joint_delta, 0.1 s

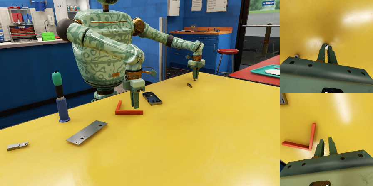R joints 107 27 -118 71 -99 80 -57, 605 -205 75, 0 0 -100, 97 -26 0, 16. L joints 33 67 -27 95 102 -107 28, 449 475 28, 0 1 -100, 36 93 1, 9. Torso joints 255. Base. Camera 1205 -682 411, -72 61 -35, 65 76 -3

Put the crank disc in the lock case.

R500500500501499500501500 L494497500497491509495501
